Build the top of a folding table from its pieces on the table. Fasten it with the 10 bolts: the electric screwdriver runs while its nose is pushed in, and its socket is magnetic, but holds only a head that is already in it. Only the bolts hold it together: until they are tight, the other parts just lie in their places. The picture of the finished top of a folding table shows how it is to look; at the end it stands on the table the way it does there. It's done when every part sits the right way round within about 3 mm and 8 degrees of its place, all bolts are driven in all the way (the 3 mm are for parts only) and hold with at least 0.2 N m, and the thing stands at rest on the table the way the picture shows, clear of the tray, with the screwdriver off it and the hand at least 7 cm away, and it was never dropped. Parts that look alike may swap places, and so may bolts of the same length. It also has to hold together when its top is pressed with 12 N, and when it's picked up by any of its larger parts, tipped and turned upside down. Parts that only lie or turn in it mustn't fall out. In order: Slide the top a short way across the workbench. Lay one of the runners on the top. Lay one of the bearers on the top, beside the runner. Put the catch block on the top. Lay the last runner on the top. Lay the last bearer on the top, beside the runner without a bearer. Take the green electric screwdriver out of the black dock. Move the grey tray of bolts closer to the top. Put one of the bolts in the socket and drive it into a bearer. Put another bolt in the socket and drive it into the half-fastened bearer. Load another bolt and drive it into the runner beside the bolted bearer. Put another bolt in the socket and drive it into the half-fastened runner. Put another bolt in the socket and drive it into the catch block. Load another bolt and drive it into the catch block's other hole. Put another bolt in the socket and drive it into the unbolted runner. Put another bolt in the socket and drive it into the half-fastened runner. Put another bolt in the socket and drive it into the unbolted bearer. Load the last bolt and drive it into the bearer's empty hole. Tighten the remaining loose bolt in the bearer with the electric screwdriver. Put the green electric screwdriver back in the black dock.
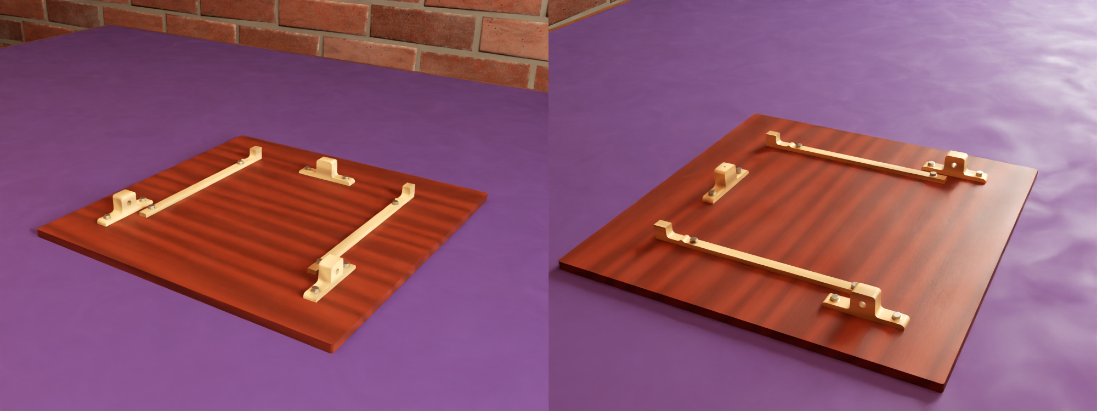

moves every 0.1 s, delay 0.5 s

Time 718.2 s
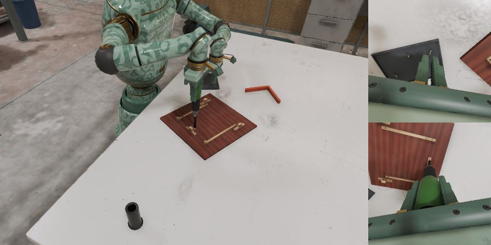C543 R511649446499600501455500411036e440606439 L539694536499600500459500409007e552651607

R499508500 L499508500500501500500
R499507500 L499510500
R499506500 L500509500
R500503501 L499506501
R500501501 L499504501
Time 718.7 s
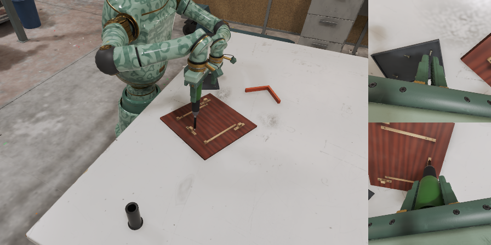C543 R511651446499600501455500411036e440606439 L539695536499600500459500409007e552651607

R499500501
hold
R499500500 L500500500500500500503
R500500500 L500500500500500500503
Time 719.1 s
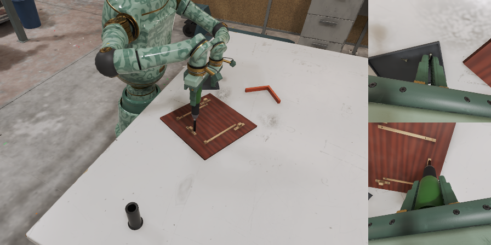C543 R511654446499600501455500411036e440608439 L539699536499600500458500409007e551654607

R500500500 L500500500500500500503
L499500501500500500497
L499500501500500500490
hold
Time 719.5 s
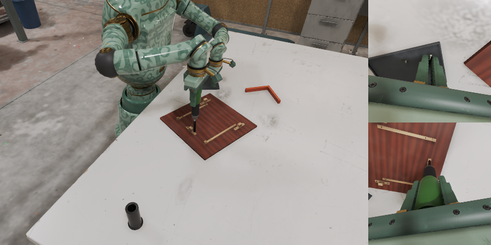C543 R511655446499600501455500411036e439608438 L539699536499600500458500409007e550655607

hold
hold
hold
hold
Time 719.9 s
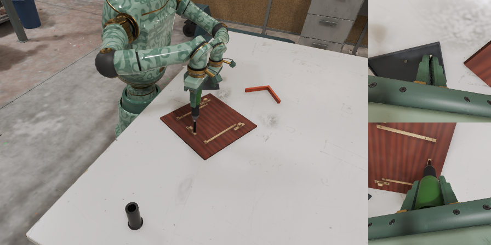C543 R511656446499600501455500411036e440609438 L539699536499600500458500409002e550655607

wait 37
R499499501 L500498500
R499500501 L500495500500496500500
R500502501 L500489501500490500500e504494499
R500503500 L500483500500481500500
R499504500 L500478498500471501500
R499506500 L499478495500462502500
L499481491499455505500
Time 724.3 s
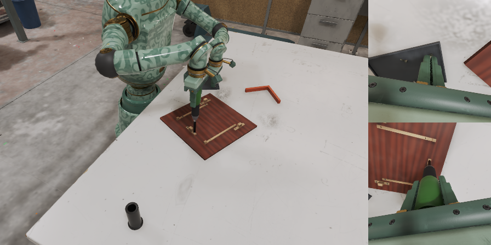C543 R511656446499600501455500411036e439609438 L539699536499600500458500409002e551655607

R500504500 L499486487499450507500e504485495
R500504500 L499492483499449510500
L498496481500449512500
R499504500 L497499480501450513500
